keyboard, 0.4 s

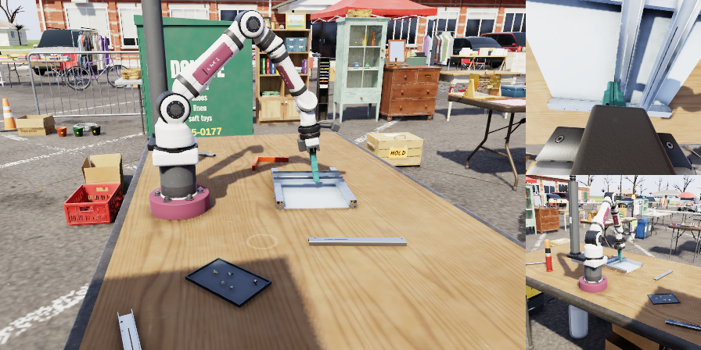R 170 413 1194, 17 99 0, -3 0 100, 0. Camera 455, 0 32 95, 100 0 0

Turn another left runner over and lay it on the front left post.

> r1 z15
